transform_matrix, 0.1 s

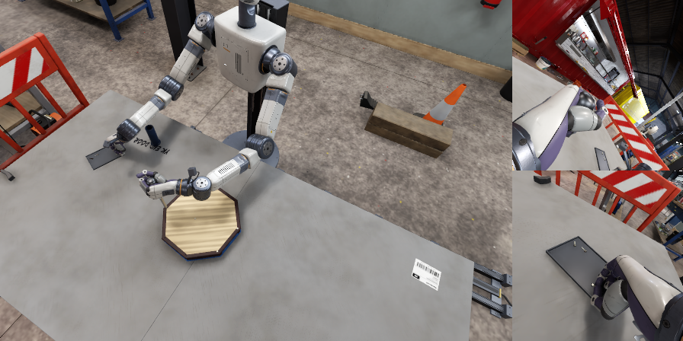R 717 -231 -1, 21 3 -98, 15 -99 0, 0, tips 18 39 105, 19 52 108, 6 43 72, -10 40 64, -21 39 57. L 757 123 240, 8 -100 6, -99 -9 -14, 0, tips 36 -63 102, 20 -35 71, 5 -34 71, -9 -29 67, -21 -28 66. Base. Camera 889 725 1048, -44 -32 -84, -65 76 5
right matrix: 0.967 0.149 0.206 0.717 0.145 -0.989 0.034 -0.231 0.209 -0.003 -0.978 -0.001; gripper: 0.000; thumb: 0.018 0.039 0.105; index: 0.019 0.052 0.108; middle: 0.006 0.043 0.072; ring: -0.010 0.040 0.064; little: -0.021 0.039 0.057
left matrix: -0.147 -0.986 0.078 0.757 0.044 -0.086 -0.995 0.123 0.988 -0.143 0.056 0.240; gripper: 0.000; thumb: 0.036 -0.063 0.102; index: 0.020 -0.035 0.071; middle: 0.005 -0.034 0.071; ring: -0.009 -0.029 0.067; little: -0.021 -0.028 0.066
base: 0.000 0.000 0.000

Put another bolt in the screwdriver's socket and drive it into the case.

right matrix: 0.967 0.149 0.207 0.717 0.145 -0.989 0.034 -0.231 0.210 -0.003 -0.978 -0.001; thumb: 0.018 0.042 0.104; index: 0.020 0.048 0.105; middle: 0.006 0.043 0.069; ring: -0.010 0.040 0.061; little: -0.020 0.040 0.056
left matrix: -0.148 -0.986 0.078 0.757 0.037 -0.084 -0.996 0.123 0.988 -0.144 0.049 0.241; thumb: 0.034 -0.066 0.101; index: 0.022 -0.043 0.056; middle: 0.005 -0.045 0.056; ring: -0.011 -0.042 0.056; little: -0.022 -0.041 0.046
